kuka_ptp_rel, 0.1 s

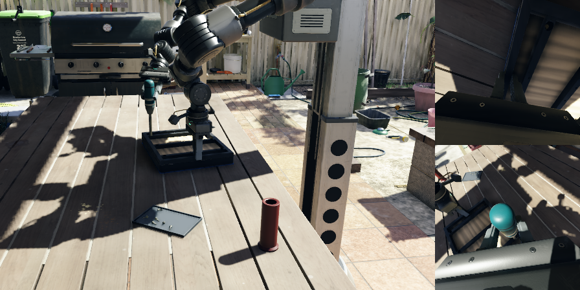R joints 73 34 -111 97 -12 -3 -110, 544 -53 191, 24 74 -63, 95 -30 1, 36. L joints 66 23 -112 102 -63 -28 1, 383 166 46, 0 0 -100, 25 -97 0, 13. Torso joints 864. Base. Camera 453 1439 543, -10 -93 -34, -99 10 2

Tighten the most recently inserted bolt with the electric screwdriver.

R: PTP_REL {A1 0.40, A2 0.24, A3 0.17, A4 0.56, A5 -0.34, A6 -0.18, A7 0.28}
R: GRIP(0.4)
L: PTP_REL {A1 0.02, A2 -0.01, A3 0.00, A4 0.22, A5 -0.11, A6 -0.14, A7 0.24}
L: GRIP(0.0)
